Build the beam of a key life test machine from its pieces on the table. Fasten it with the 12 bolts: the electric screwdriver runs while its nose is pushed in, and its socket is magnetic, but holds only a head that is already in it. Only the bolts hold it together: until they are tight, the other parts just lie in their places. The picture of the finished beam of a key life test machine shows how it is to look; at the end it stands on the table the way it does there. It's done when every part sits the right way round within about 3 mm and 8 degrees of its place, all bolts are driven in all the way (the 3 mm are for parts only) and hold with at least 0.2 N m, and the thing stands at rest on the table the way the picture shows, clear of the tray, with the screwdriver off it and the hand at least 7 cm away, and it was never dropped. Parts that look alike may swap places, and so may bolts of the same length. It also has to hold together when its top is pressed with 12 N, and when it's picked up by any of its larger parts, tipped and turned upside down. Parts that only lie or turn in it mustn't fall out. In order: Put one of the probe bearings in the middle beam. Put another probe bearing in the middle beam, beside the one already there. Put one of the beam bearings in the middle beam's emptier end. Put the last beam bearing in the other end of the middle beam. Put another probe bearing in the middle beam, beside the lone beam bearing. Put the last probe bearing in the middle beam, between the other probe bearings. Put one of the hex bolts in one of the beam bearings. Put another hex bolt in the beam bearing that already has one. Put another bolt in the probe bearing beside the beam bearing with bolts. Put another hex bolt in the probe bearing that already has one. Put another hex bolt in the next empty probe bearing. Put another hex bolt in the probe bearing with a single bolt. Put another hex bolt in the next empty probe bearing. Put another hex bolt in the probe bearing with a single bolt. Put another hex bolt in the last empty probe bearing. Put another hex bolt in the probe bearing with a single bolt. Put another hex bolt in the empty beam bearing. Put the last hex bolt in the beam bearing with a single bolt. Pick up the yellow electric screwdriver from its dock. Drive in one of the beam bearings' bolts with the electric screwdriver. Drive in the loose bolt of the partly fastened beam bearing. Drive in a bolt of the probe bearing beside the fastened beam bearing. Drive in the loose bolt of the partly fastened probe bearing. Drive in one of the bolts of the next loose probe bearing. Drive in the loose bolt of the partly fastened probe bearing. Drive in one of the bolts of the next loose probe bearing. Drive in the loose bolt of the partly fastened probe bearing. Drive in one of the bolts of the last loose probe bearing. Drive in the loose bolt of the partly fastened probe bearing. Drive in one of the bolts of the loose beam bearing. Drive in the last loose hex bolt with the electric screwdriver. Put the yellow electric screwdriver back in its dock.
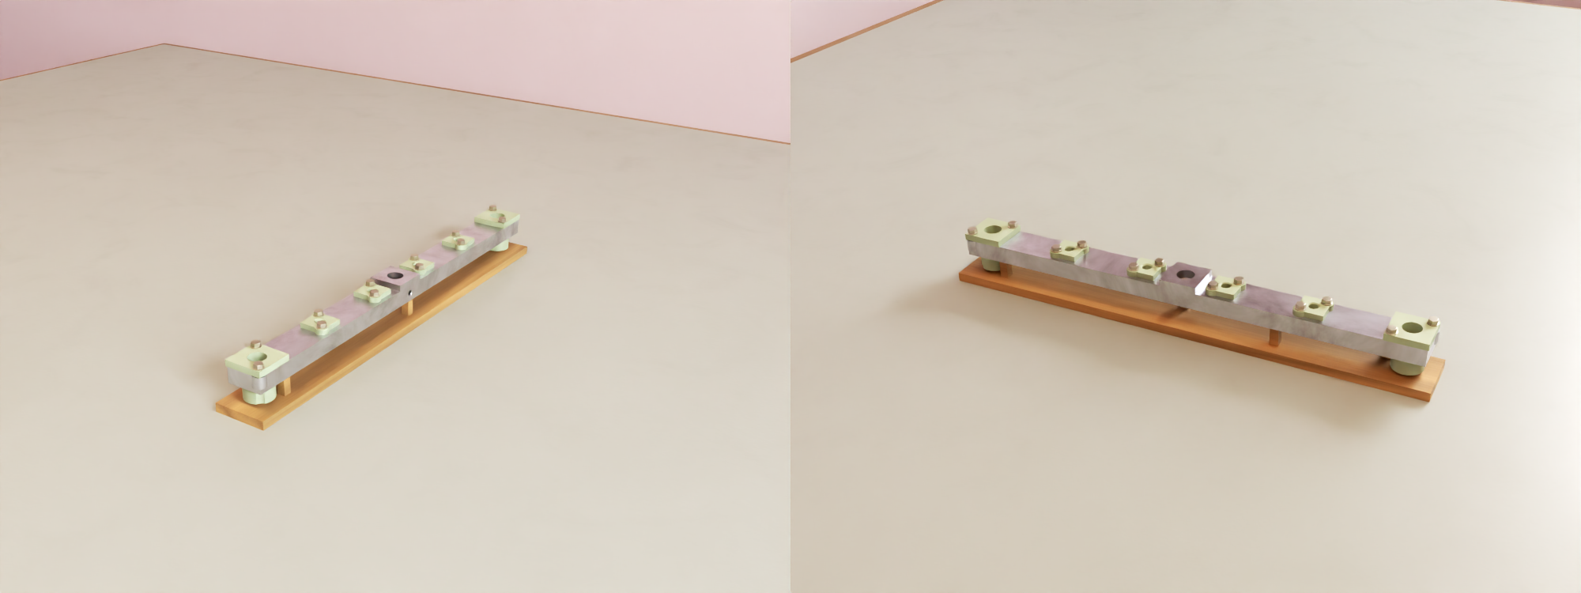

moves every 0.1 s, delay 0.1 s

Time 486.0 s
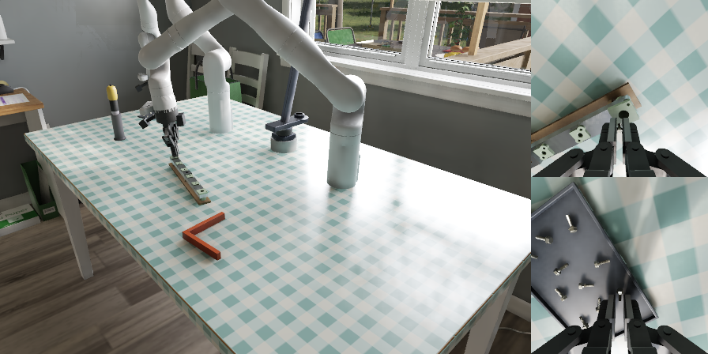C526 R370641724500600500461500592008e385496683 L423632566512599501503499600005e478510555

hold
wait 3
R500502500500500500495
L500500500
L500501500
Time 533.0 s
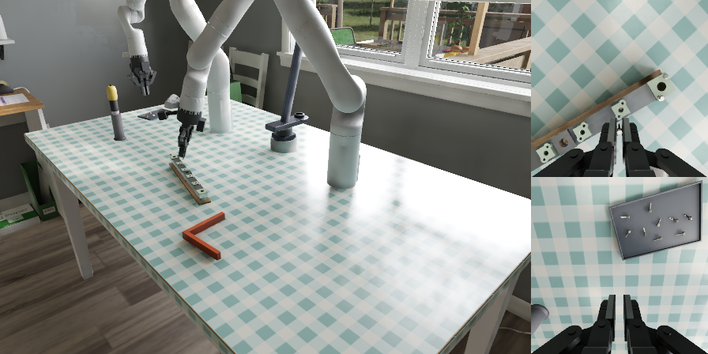C526 R365614693506600493582499558008e397484651 L432628554474597501504500600005e501488551

R492535518506524503500
R493535513505521503500e473520498
R495531508503517503500
R498526505502513502500
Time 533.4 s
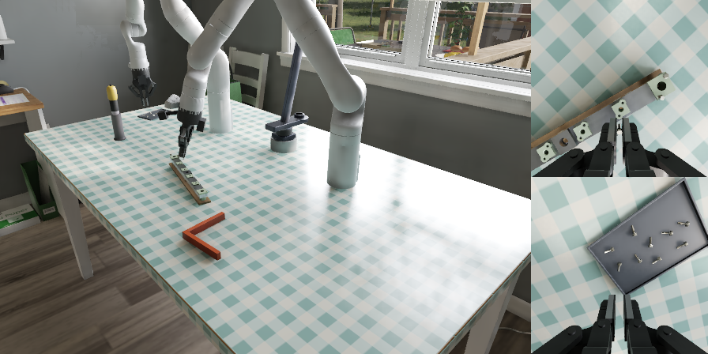C526 R362629699501600499596499529008e385493651 L432628554474597501504500600005e501488551

R499518501502508502500
R501512500
R500505500501501501500
hold
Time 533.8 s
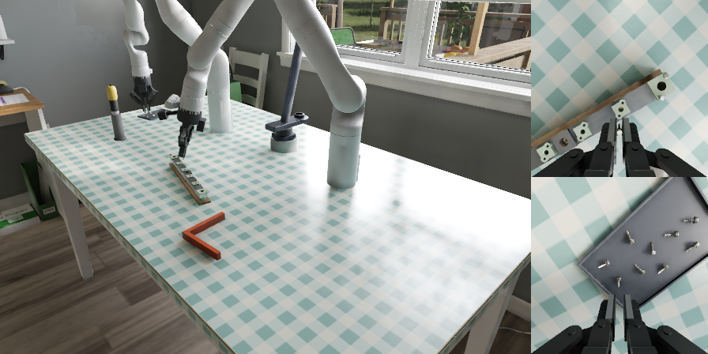C526 R362635700500600500598500522008e381495652 L432628554474597501504500600005e501488551

hold
R500500500
hold
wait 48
R500501500496501499500 L498501500
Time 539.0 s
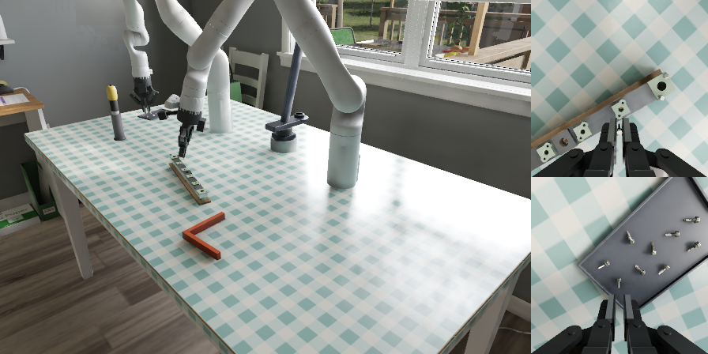C526 R362635700500600501598500522008e382495652 L432628554474597501504500600005e501488551

R500503501491501498500 L497503500
R499505503486501497500e490510540 L496506500501500499500
R499506502480502497500e491512559 L495507499
R499506503481503497500e493514559 L496505499501500499500
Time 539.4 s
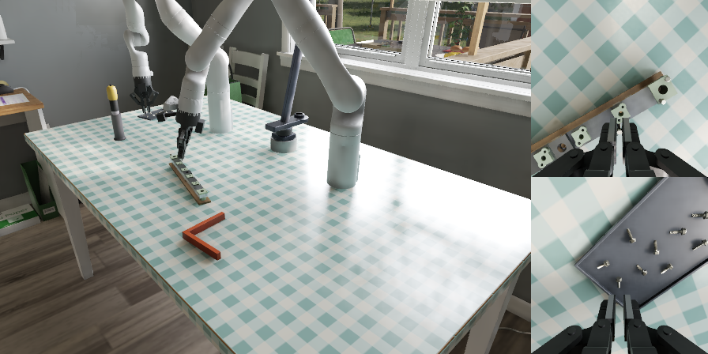C526 R361636700504598482598500520008e378499667 L430630554475597501504500600005e498490550

R500505503485502498500e496513546 L498504501
R499506500491501499500 L500503500
R500507501 L500502499500500499500
R499506499 L501501499500500498500
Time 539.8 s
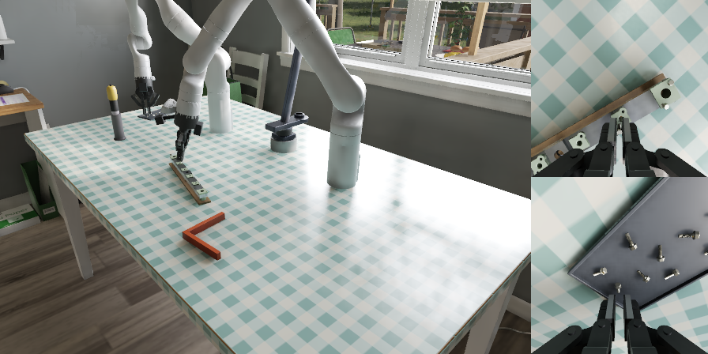C526 R361639700505595468598501518008e376503679 L430631554476597502504499600005e497491549

R500505501500500500500 L502501500500500498500
R500505500 L502501500500500495500
L500500500500500492500
R499503501 L498501500500500489500
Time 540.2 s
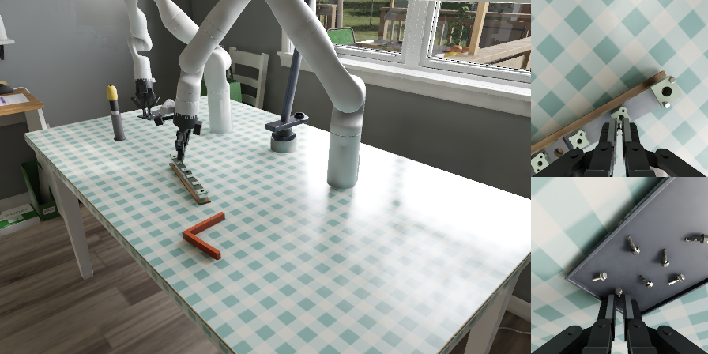C526 R361640701506594468598501518008e375504680 L430631554483599502504499600005e495492550

L496503500499501487500e479517497
L496503500499501487500
L497502500500500490500
L498500500500499495500
